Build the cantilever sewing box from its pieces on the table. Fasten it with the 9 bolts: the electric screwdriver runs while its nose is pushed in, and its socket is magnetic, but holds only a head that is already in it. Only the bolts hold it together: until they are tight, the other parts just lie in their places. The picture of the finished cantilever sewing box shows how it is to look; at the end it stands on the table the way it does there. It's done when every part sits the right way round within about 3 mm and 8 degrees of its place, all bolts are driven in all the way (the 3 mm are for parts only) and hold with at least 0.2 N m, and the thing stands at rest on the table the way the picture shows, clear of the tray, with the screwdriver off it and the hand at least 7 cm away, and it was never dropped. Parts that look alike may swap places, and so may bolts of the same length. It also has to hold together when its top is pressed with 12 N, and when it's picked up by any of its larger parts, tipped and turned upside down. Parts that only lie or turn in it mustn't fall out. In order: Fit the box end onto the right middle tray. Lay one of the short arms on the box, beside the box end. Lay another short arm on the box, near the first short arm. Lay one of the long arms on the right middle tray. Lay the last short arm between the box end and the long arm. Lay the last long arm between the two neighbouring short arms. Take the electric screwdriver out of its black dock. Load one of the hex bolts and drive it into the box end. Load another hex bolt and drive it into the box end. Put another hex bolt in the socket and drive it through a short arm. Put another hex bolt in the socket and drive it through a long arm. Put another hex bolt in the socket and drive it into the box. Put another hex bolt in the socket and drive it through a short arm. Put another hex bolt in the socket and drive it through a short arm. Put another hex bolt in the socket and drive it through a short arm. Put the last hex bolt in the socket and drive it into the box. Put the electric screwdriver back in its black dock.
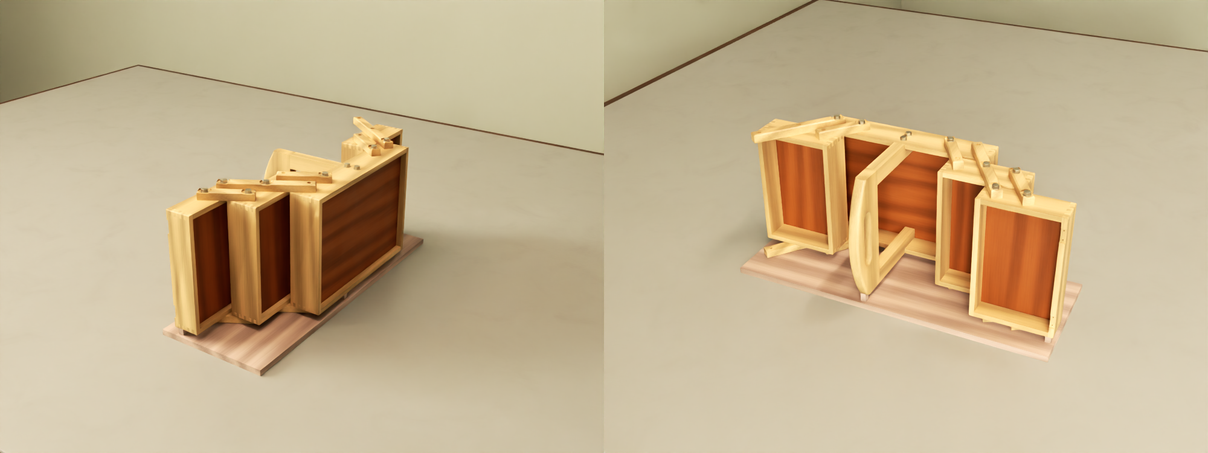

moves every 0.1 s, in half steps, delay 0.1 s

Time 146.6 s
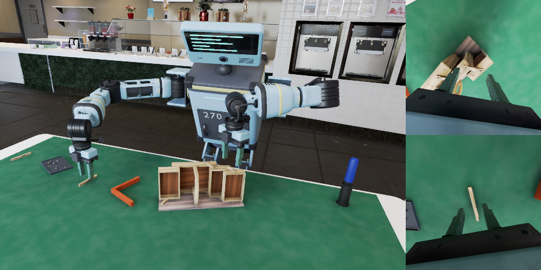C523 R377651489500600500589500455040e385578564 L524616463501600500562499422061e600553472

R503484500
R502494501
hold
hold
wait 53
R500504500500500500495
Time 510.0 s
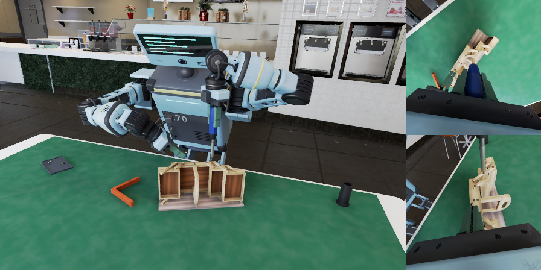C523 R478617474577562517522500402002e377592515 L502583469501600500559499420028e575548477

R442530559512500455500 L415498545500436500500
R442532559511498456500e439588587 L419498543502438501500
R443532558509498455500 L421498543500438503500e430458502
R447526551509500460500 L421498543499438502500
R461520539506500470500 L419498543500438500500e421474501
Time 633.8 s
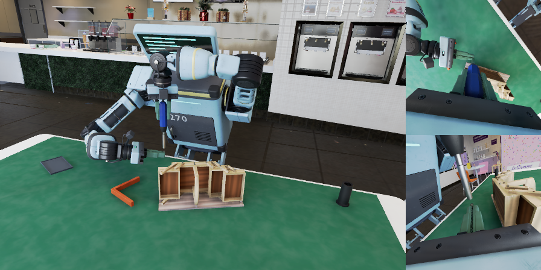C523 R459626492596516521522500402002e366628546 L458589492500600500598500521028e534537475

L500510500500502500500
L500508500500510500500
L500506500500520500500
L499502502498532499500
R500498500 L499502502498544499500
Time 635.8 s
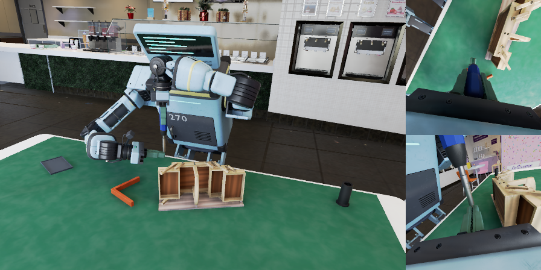C523 R459626492596516521522500402002e366628546 L459591492500600500513500401028e530553469

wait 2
L498500499
L498500499500496500500
L500502500500486500500
L500502503500478500500
L502502504500474500500
L499502504500472500500e504488505
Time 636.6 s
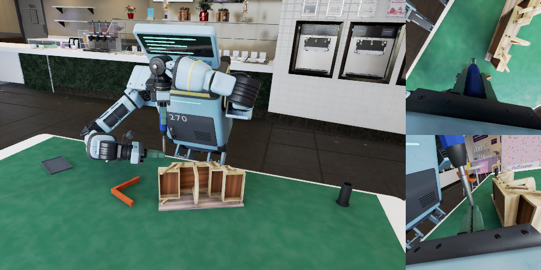C523 R459626492596516522522500402002e366628546 L459591492500600500524500403028e530552469

L499500502500472500500
L497500500500462500500
L498500499502432501500
L500504500502408501500
L500504500500404500500e510472510
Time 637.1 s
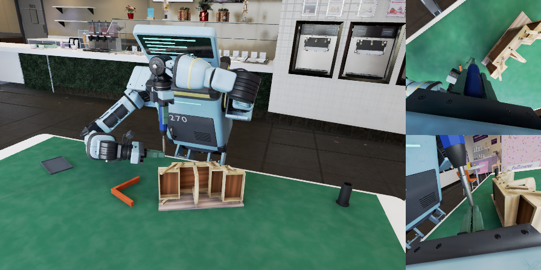C523 R459626492596516522522500402001e366629546 L458591492501600500565500424028e531548471

L500502500500410500500
L500502500500412500500
L500504500500412500500
L500502500499418502500e505472513
L500502500499434502500
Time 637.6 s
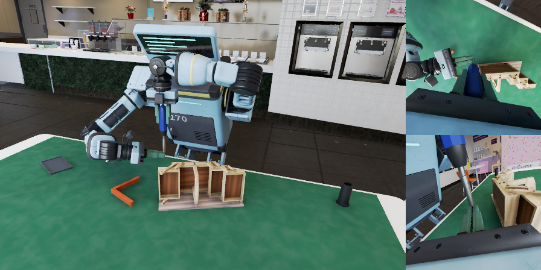C523 R459626492596516521522500402002e366628546 L458591492500600500600500505028e533540474

L500502500500462500500
L500502500
hold
hold
hold
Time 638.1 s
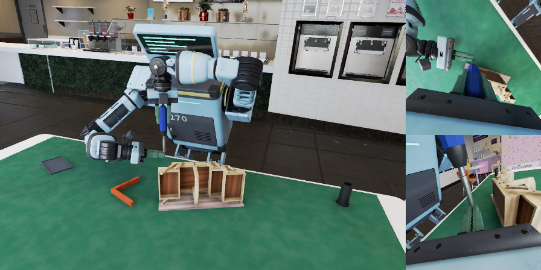C523 R459626492596516521522500402001e366628546 L458591492500600500597500522028e533539474

hold
L498502499
L498502496
L500502497500506500500
L503502500499510502500
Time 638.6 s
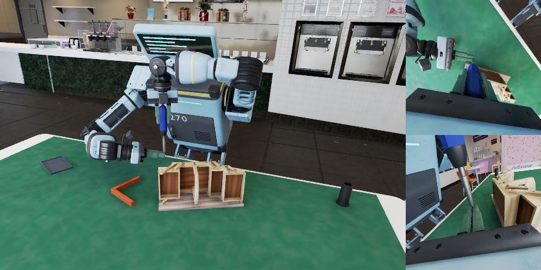C523 R459626492596516521522500402002e366628546 L458591492501600501598499521028e533539474

L504500501497512500500
L503500502497514500500
L500502503498514499500
L498502503500512500500
L496502502501512498500
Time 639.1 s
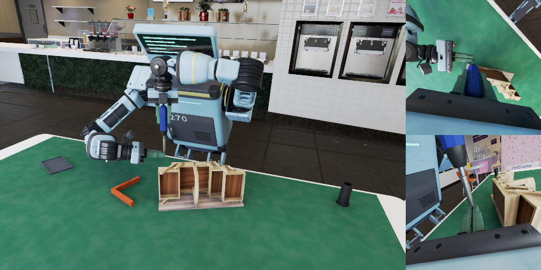C523 R459626492596516521522500402002e366628546 L459591493500600500599500511028e533540474

L497500500500514500500
L498500499500514500500
L500502497502512501500
L500502497500512500500
L501500498499512502500
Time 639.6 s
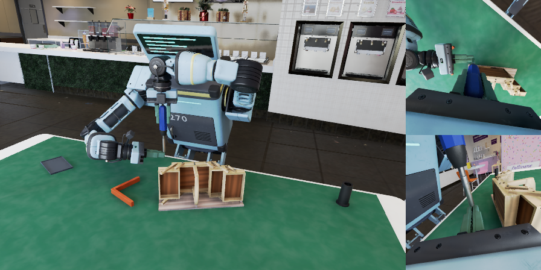C523 R459626492596516521522500402001e366628546 L458591492501600500600499498028e533541473

L503500500499512502500
L503500500500512500500
L502502501498512499500
L500502503498514499500
L499502502500536500500e497504498
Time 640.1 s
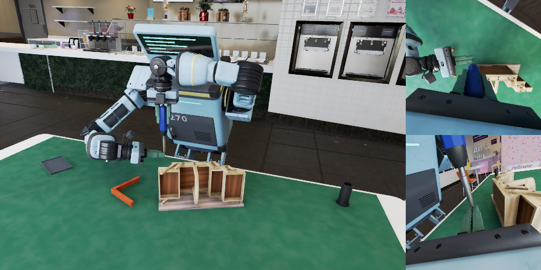C523 R459626492596516521522500402001e366628546 L459591492500600500599500488028e533543472

L500502500500568500500
L498502499500584500500
L500504500500588500500
L500502500500590500500e494524491
L500502500500590500500
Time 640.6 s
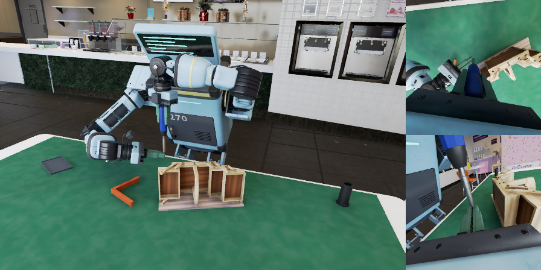C523 R459626492596516521522500402002e366628546 L459592492500600500563500423028e531548470

L500502500500584500500
L500500500500578500500
L500500500500552500500
L500500500500522500500
hold
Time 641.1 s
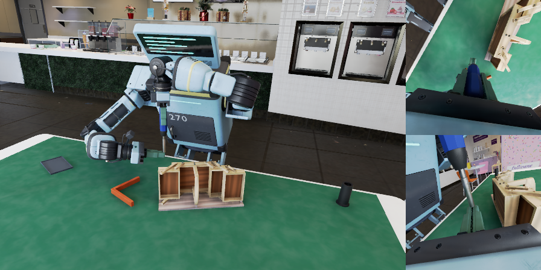C523 R459626492596516521522500402002e366628546 L459592492500600500513500401028e530553468

hold
hold
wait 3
R500498500500500500515
R500500500500500500507
hold
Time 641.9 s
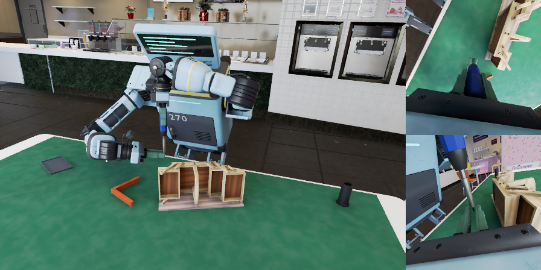C523 R459626492596516521522500402017e366628546 L459592492500600500513500401028e530553468

hold
hold
R491498499 L500492500
R476496496 L500482500
R469496493 L502468497e504478508
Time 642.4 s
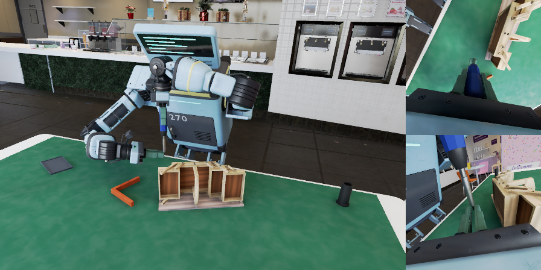C523 R457625492596516522522500402008e365628546 L459590492500600500513500401028e530553469

R467494492 L505454493e509466511
R476496496 L514456476e524460514
R490498498 L525472457
L535488439e544500496
L542494429
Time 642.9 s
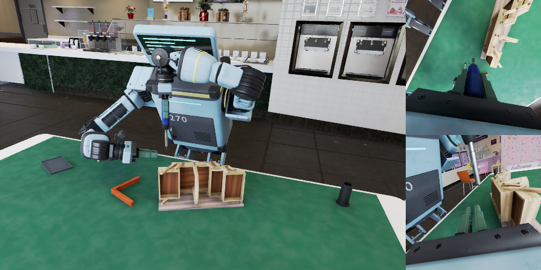C523 R452625491596516521522500402008e364627547 L465582481500600500513500401028e537547470

R500500500 L541500434
L537502440e539508496
L526504455e532494503
L514504476e520488507
L504504491
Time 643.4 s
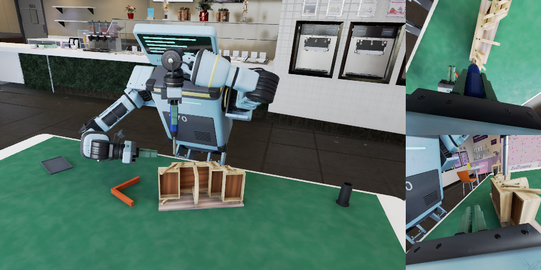C523 R452625491596516522522500402008e364627547 L472583470500600500513500401028e547548470

hold
L500498500
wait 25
L500500500
L500508500
L500516500
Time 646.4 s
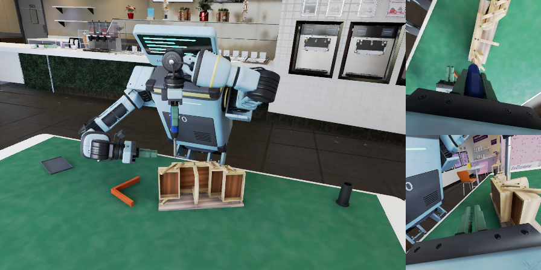C523 R452625491596516521522500402008e364627547 L472584469500600500513500401028e547548470

L500518500
L500516500
L499512502
L499508502
L500504500
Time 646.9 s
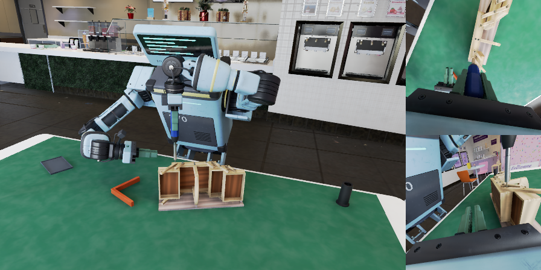C523 R452625491596516521522500402008e364627547 L472588470500600500513500401028e547550469

L502502501
L502502501
L500502500
L500502500
hold
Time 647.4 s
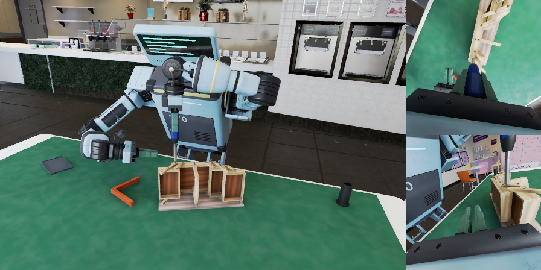C523 R452625491596516521522500402008e364627547 L472590470500600500513500401028e547551469

hold
hold
hold
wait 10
R501498498500500500503
R501486491500500500503 L500502500
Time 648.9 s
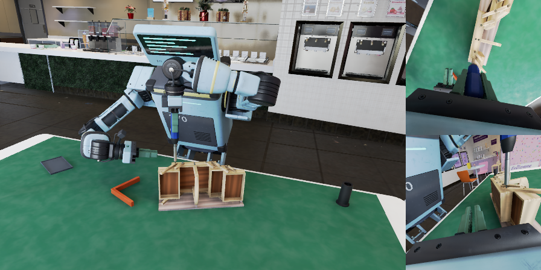C523 R452625491596516521522500402009e364627547 L472590470500600500513500401028e547551469

R502472480499500502489 L500506500e502498501
R506462460499500504500 L500510500
R510460441499500504500 L500508500
R513472421498500506500 L500508500
R515490413500500507500e545464429 L500512500
